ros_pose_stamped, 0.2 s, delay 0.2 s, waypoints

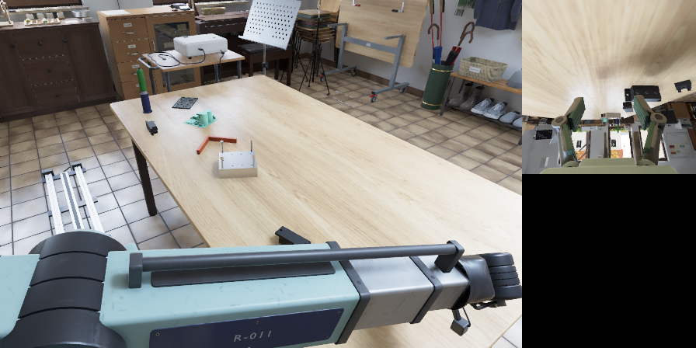R 615 -31 819, -1 67 -75, -100 -1 0, 78. Base. Camera 95 -276 1428, 47 69 -55, 83 -55 1
pose: {position: {x: 0.6148, y: -0.0313, z: 0.8191}, orientation: {x: -0.666, y: 0.656, z: 0.254, w: 0.251}}
gripper: {position: 0.0780}
base: {forward: 0.0000, left: 0.0000, turn_left: 0.000}

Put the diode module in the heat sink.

pose: {position: {x: 0.6023, y: -0.0230, z: 0.8191}, orientation: {x: -0.668, y: 0.653, z: 0.256, w: 0.248}}
base: {forward: 0.0000, left: -0.0003, turn_left: 0.000}
